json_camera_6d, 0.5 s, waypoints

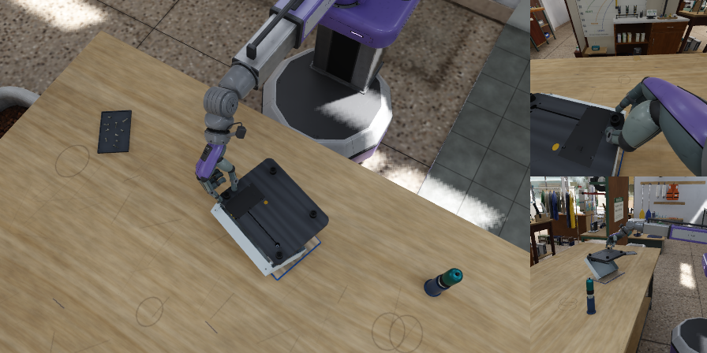R -100 40 1197, 43 73 54, -78 60 -20, 14, tips 15 25 122, 16 71 122, 7 36 87, -9 31 78, -18 32 70. Base. Camera 1300, -2 -39 -92
{"arm": {"position": [-0.100, 0.040, 1.197], "rotation": [0.464, 0.332, -0.821, -0.777, 0.598, -0.197], "gripper": 0.014, "thumb": [0.015, 0.025, 0.122], "index": [0.016, 0.071, 0.122], "middle": [0.007, 0.036, 0.087], "ring": [-0.009, 0.031, 0.078], "little": [-0.018, 0.032, 0.070]}, "base": [0.000, 0.000, 0.000]}

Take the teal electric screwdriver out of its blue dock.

{"arm": {"position": [-0.077, 0.042, 1.171], "rotation": [0.475, 0.276, -0.836, -0.751, 0.622, -0.222], "gripper": 0.014, "thumb": [0.015, 0.025, 0.122], "index": [0.016, 0.071, 0.122], "middle": [0.007, 0.036, 0.087], "ring": [-0.009, 0.031, 0.078], "little": [-0.018, 0.033, 0.070]}, "base": [0.000, 0.000, 0.000]}
